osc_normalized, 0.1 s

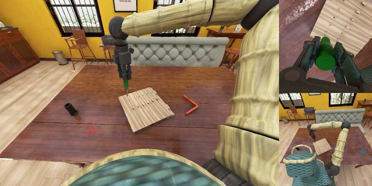R 608 -26 242, 1 0 -100, -90 -44 -1, 36. Base. Camera 131 -18 549, 71 -14 -69, -20 -98 0

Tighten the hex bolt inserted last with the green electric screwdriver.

[0.001, -0.008, -0.040, 0.000, 0.000, 0.000, 1.00, 0.000, 0.000, 0.000]
